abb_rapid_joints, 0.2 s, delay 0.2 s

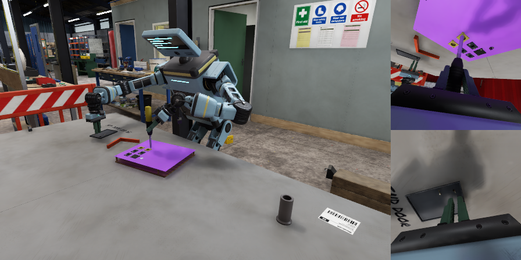R joints 103 30 -75 64 -106 89 -75, 639 -252 39, 0 0 -100, 95 30 0, 9. L joints 80 58 -50 118 68 -57 9, 557 207 147, 52 -49 -70, 68 73 0, 30. Torso joints 369. Base. Camera 1184 1174 523, -66 -68 -32, -71 70 0
T_ROB_R: MoveAbsJ [103.0,29.7,-75.0,63.8,-106.0,89.1,-75.1], vmax, fine, tool0;
T_ROB_R: g_MoveTo 9.4;
T_ROB_L: MoveAbsJ [80.1,58.2,-49.9,117.6,68.1,-57.5,8.7], vmax, fine, tool0;
T_ROB_L: g_MoveTo 29.9;
Set_torso [368.9];
Set_base [0.0,0.0,0.0];

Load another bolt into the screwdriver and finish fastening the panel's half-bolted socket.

T_ROB_R: g_MoveTo 9.7;
T_ROB_L: MoveAbsJ [80.3,58.5,-49.7,117.7,68.6,-57.6,8.5], vmax, fine, tool0;
T_ROB_L: g_MoveTo 0.3;
Set_base [-0.1,0.2,0.0];
